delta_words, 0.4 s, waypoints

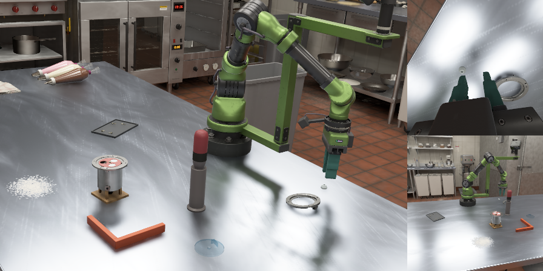R 382 590 1311, 0 100 -1, -4 -1 -100, 30. Camera 657, 2 36 93, 100 -6 0

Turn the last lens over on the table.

R right 8 down 13 away 30 ccw 3
